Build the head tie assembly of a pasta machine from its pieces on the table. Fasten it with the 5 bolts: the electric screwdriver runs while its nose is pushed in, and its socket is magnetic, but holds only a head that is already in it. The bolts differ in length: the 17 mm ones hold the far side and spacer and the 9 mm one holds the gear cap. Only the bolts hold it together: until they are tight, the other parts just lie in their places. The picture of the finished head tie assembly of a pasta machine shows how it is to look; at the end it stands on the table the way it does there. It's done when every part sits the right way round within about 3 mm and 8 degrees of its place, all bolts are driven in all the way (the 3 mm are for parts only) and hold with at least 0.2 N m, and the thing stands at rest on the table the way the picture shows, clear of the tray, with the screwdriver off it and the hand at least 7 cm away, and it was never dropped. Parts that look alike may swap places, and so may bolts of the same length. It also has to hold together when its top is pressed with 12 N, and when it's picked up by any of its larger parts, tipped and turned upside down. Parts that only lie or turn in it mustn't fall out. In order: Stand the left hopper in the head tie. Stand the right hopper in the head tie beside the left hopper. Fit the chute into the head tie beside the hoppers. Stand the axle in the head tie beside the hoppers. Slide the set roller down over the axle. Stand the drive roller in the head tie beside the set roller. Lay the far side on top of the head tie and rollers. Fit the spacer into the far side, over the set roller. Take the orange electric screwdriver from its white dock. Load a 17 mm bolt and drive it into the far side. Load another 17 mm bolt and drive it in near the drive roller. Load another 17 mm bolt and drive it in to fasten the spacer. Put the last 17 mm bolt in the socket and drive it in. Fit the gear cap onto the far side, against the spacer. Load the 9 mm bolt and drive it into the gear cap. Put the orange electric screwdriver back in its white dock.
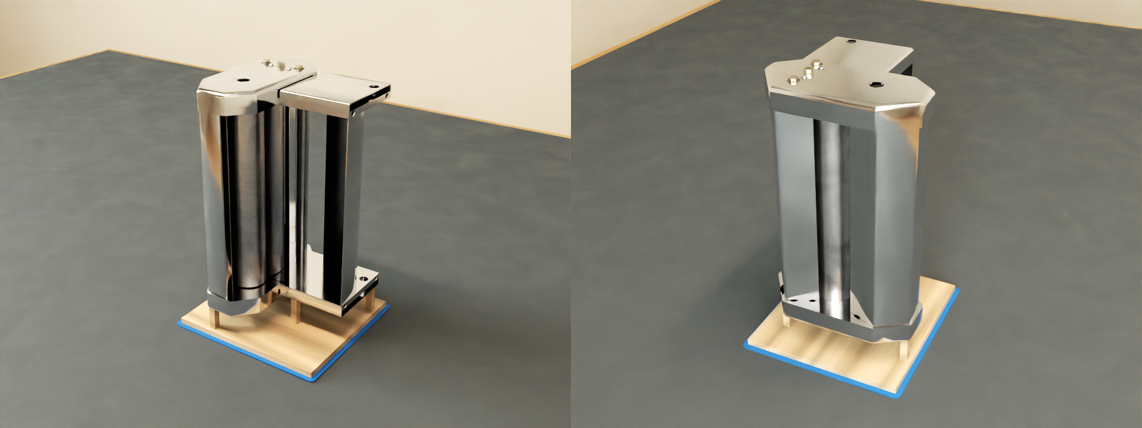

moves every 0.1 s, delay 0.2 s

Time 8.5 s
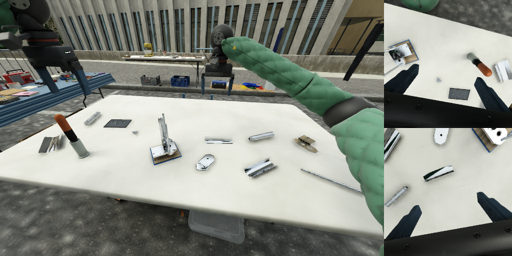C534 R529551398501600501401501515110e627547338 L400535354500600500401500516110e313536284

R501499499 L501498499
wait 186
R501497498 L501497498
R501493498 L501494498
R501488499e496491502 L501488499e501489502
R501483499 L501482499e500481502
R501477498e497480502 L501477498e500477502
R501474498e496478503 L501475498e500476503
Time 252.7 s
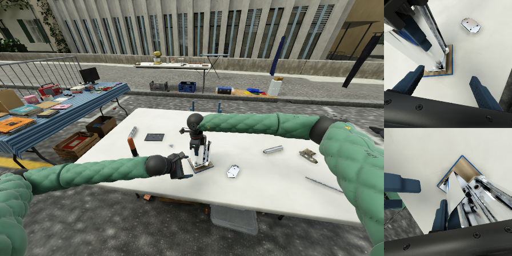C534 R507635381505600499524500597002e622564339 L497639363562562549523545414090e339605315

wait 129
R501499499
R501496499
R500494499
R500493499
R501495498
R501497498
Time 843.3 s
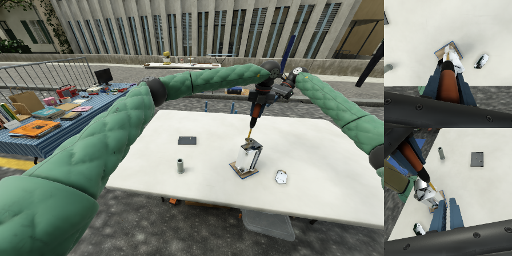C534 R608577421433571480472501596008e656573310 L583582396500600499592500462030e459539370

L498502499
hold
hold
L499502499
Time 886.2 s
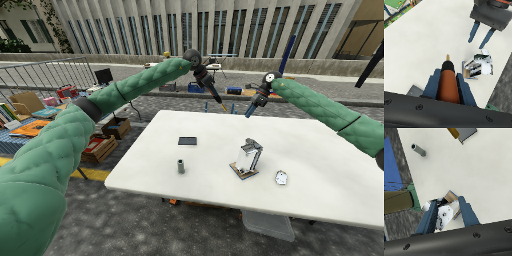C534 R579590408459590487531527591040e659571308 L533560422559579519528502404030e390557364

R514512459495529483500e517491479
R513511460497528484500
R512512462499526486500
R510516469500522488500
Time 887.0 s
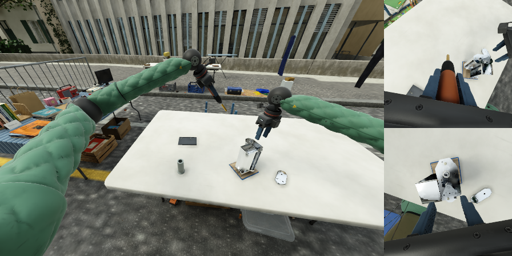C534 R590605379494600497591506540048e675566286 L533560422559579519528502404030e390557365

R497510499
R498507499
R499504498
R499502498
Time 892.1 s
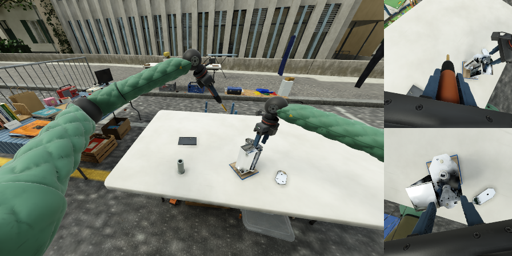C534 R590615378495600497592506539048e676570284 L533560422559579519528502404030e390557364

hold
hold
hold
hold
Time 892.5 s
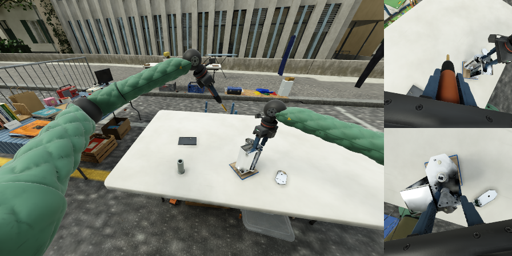C534 R590618378495600497592506539048e676571284 L533560422559579519528501404030e390557364

hold
hold
hold
hold
R498499498
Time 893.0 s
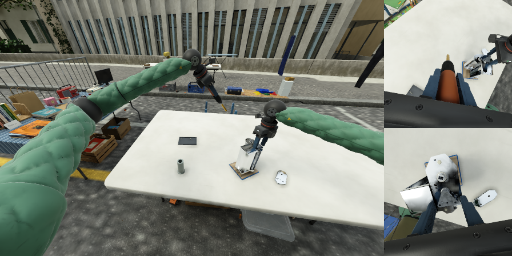C534 R590618378495600497592506539048e676571284 L533560422559579519528501404030e390557364

R498500498
R499500499
R499500500
R499501500
R499501499
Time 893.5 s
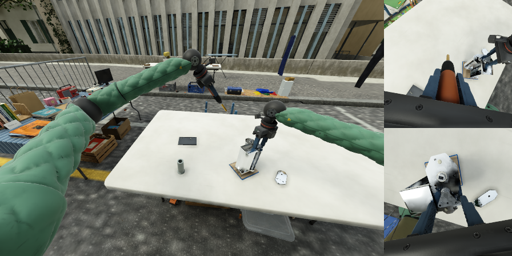C534 R590619378495600497592506539048e676572284 L533560422559579519528501404030e390557364

R499498499
hold
hold
hold
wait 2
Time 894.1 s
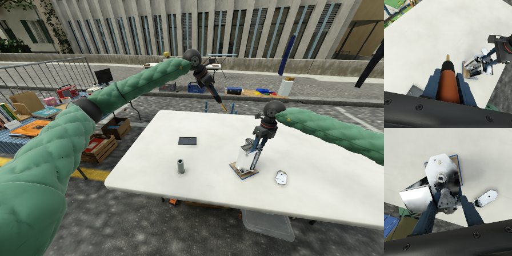C534 R590619378495600497592506539048e676572284 L533560422559579519528501404030e390557364

hold
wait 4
R499498498
hold
R499497499
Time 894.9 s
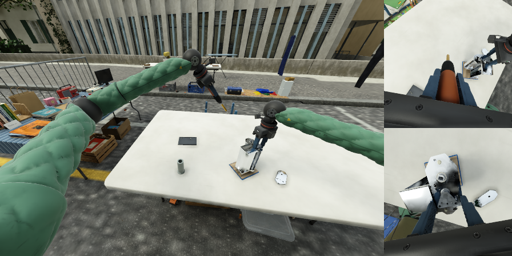C534 R590619378495600497592506539048e676572284 L533560422559579519528501404030e390557364

R499498499500500500490
R499498499
hold
hold
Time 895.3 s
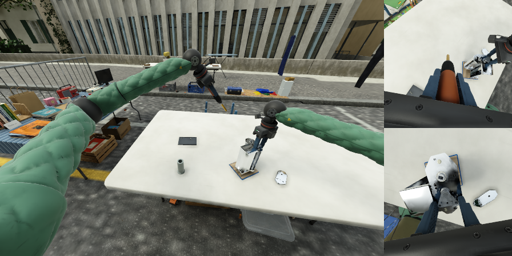C534 R590618378495600497592506539039e676572284 L533560422559579519528502404030e390557364

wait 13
R498499499
R497499499
hold
hold
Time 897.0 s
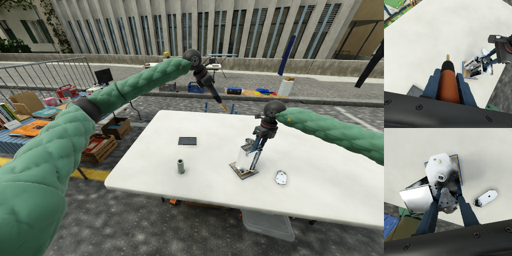C534 R590619378495600497592506539040e676572284 L533560422559579519528502404030e390557364

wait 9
R498498498
hold
R498497497
hold
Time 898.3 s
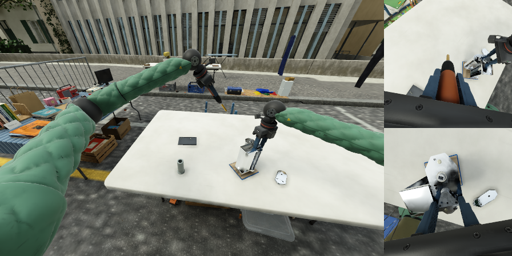C534 R590619378495600497592505539040e676572284 L533560422559579519528501404030e390557364

hold
R498498498
R498498498499500500509
hold
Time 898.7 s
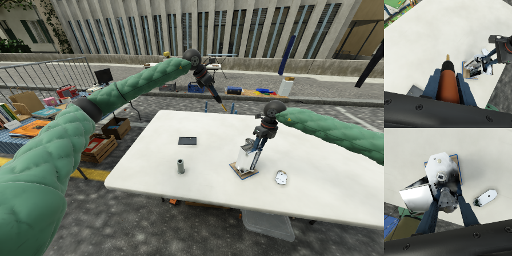C534 R590618378495600497592505539040e676572284 L533560422559579519528501404030e390557364

hold
hold
hold
hold
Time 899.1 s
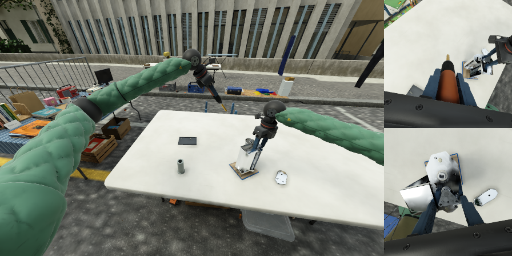C534 R590618377495600496592506539049e676572284 L533560422559579519528502404030e390557364

hold
hold
hold
hold
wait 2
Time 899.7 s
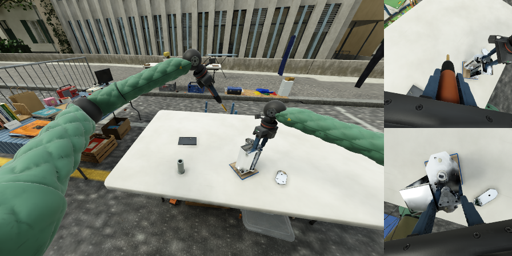C534 R590618377495600496592506539049e676572284 L533560422559579519528501404030e390557364

hold
R500496497501500502500
R501494494503500504500
R504495490504500506500
R505497489503500508500
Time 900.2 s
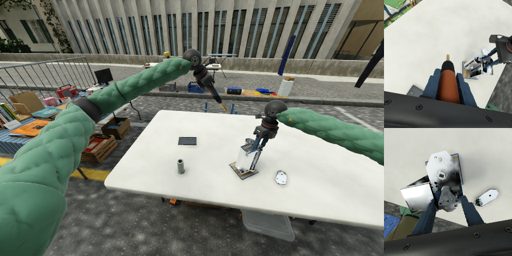C534 R590618377493600497592507539049e676572283 L533560422559579519528501404030e390557364

R503498493502500505500
R500499498501500502500
hold
R499498499500500500476
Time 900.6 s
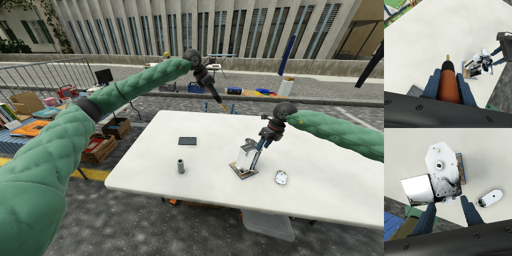C534 R592617374485599502591513540049e680572275 L533560422559579519528502404030e390557365

hold
hold
R499498499
R499499499
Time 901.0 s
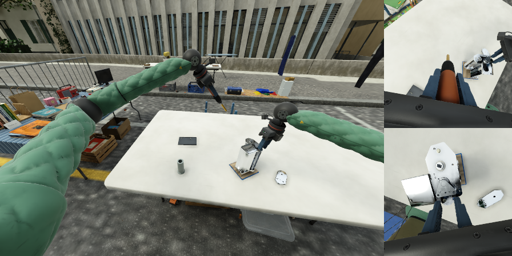C534 R592617374484599502591514540025e680572274 L533560422559579519528501404030e390557364

R499501500
R499503500
R498503500
R497501500
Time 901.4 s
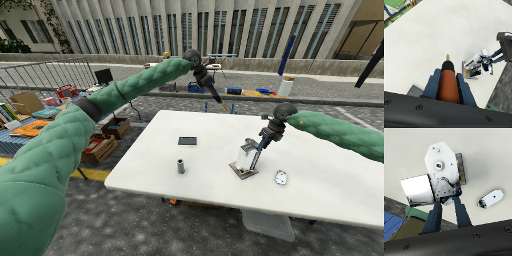C534 R592618374484599502591514540025e680572275 L533560422559579519528502404030e390557365

hold
hold
hold
hold
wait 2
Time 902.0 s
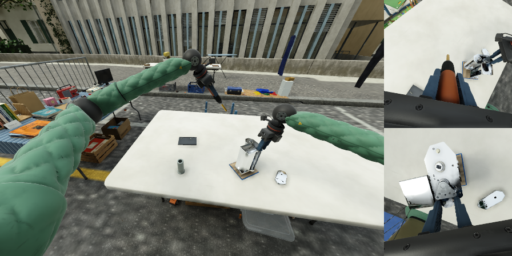C534 R592619374485599502591514540025e680573275 L533560422559579519528502404030e390557364

hold
hold
R498498500
R498498502
R498498502
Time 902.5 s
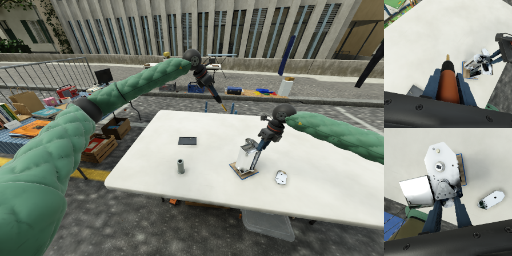C534 R592619374484599502591514540025e680573275 L533560422559579519528501404030e390557364

hold
hold
hold
hold
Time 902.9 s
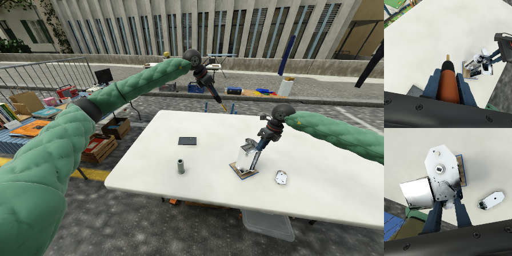C534 R591619375485599502591514540025e680573276 L533560422559579519528501404030e390557364

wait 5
R499499500
hold
R498498500
hold
hold
hold
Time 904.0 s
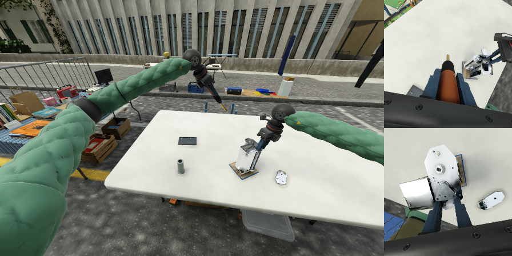C534 R591619375485599501591514539025e679573276 L533560422559579519528502404030e390557365

hold
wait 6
R499498499
R499496498
R499492498
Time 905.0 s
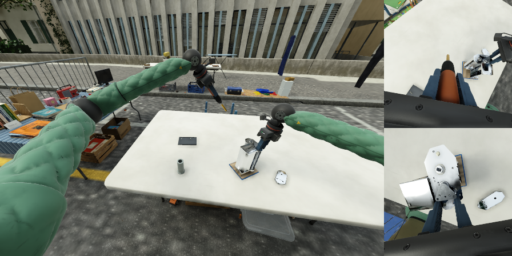C534 R591619375485599501591514539025e679573276 L533560422559579519528502404030e390557365

R499488498
R499484499
R499483500
R498489500
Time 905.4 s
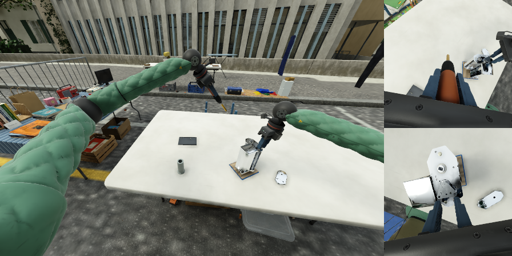C534 R591616375485599502591514540025e680572276 L533560422559579519528501404030e390557364

hold
hold
hold
hold
hold
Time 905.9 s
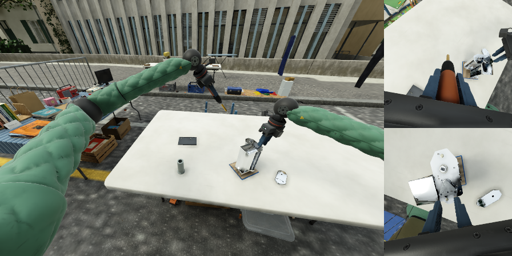C534 R591612375484599502591514540025e680571276 L533560422559579519528501404030e390557364

hold
hold
hold
hold
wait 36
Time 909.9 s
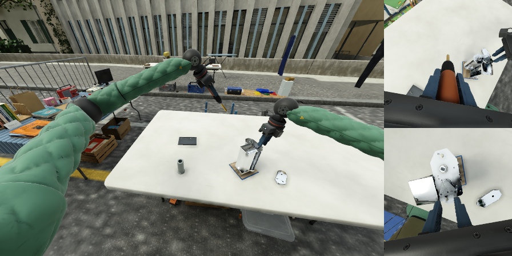C534 R591612375484599502591514540025e680571276 L533560422559579519528501404030e390557364

hold
hold
hold
hold
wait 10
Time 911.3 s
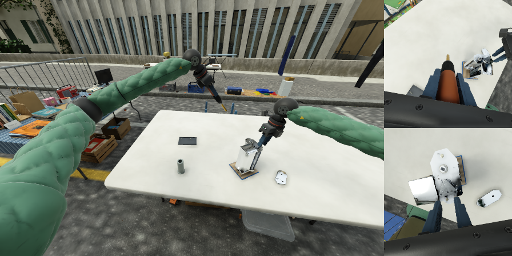C534 R591612375484599502591514540025e680571276 L533560422559579519528501404030e390557364

hold
hold
hold
hold
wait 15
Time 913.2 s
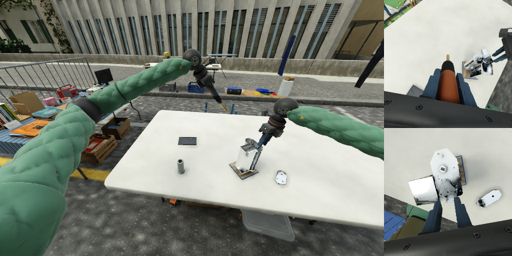C534 R591612375484599502591514540025e680571276 L533560422559579519528501404030e390557364

hold
hold
hold
hold
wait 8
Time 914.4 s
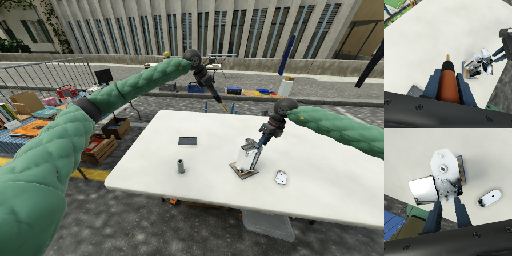C534 R591612375484599502591514540025e680571276 L533560422559579519528501404030e390557364

hold
hold
hold
hold
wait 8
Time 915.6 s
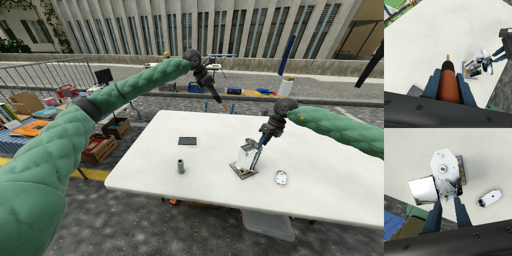C534 R591612375484599502591514540025e680571276 L533560422559579519528501404030e390557364

hold
hold
hold
hold
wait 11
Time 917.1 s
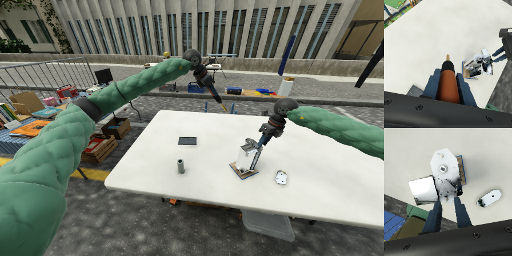C534 R591612375484599502591514540025e680571276 L533560422559579519528501404030e390557364

hold
hold
hold
hold
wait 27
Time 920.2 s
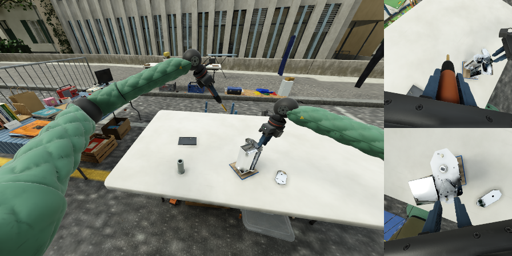C534 R591612375484599502591514540025e680571276 L533560422559579519528501404030e390557364

hold
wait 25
R499500499
R500506497500501499500
R500511496499502498500
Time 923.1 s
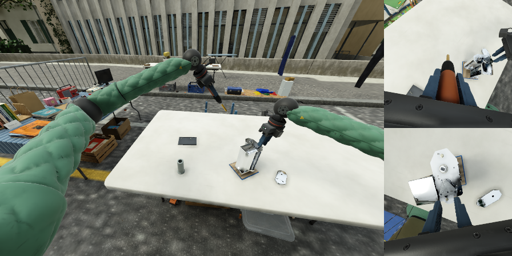C534 R591613375484599502591514540025e680571276 L533560422559579519528501404030e390557364

R500511497
R500508499500501500500
R499505499
R499502499
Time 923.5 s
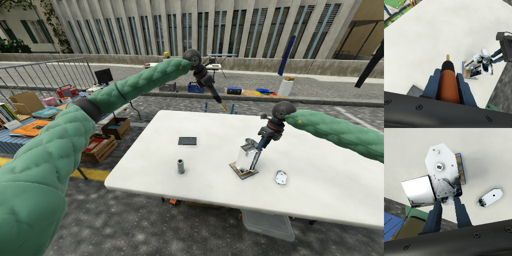C534 R592617374486599501592513538025e680573276 L533560422559579519528501404030e390557364

R499500500
hold
hold
hold
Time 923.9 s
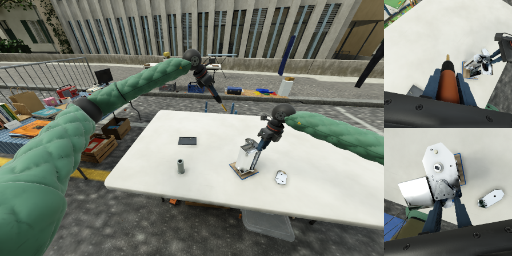C534 R592619375486599501592513537025e680573276 L533560422559579519528502404030e390557364

hold
hold
hold
hold
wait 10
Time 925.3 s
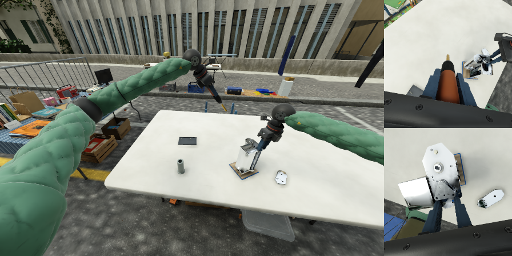C534 R592619375486599501592513537025e680573276 L533560422559579519528501404030e390557364

hold
hold
hold
hold
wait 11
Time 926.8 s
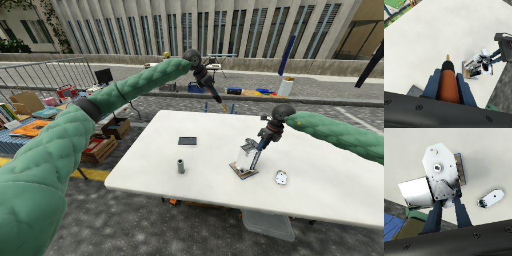C534 R592619375486599501592513537025e680573276 L533560422559579519528501404030e390557364

hold
hold
hold
hold
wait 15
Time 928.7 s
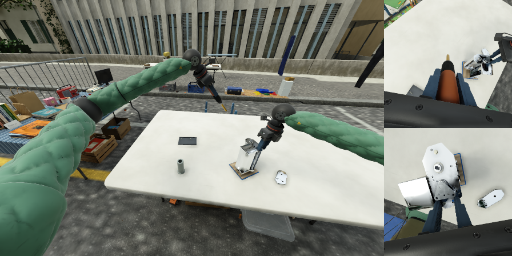C534 R592619375486599501592513537025e680573276 L533560422559579519528501404030e390557364

hold
hold
hold
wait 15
R498499500
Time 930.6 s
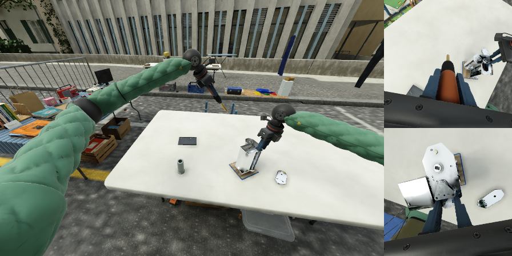C534 R592619375486599501592513537025e680573276 L533560422559579519528501404030e390557364

R498499501
hold
hold
R498498499
hold
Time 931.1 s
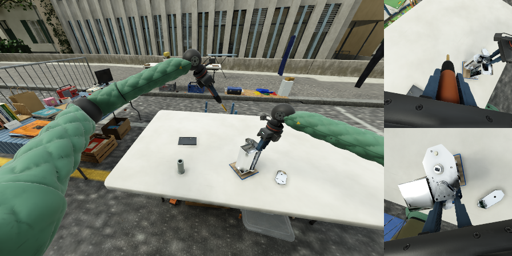C534 R592619375486599501592513537025e679573276 L533560422559579519528501404030e390557364

hold
hold
hold
hold
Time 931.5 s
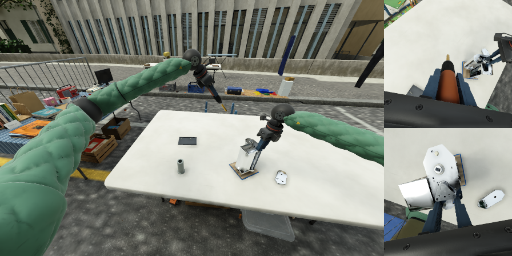C534 R591619375486599501592513537025e679574276 L533560422559579519528501404030e390557364

hold
hold
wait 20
R499498500
hold
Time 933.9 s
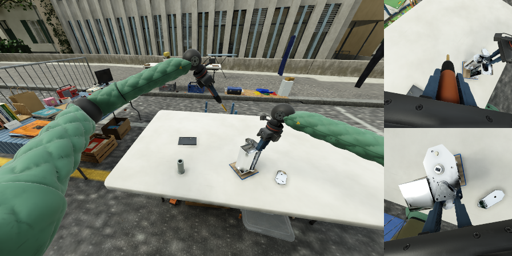C534 R591619375486599501592513537025e679574276 L533560422559579519528501404030e390557364

hold
hold
hold
hold
hold
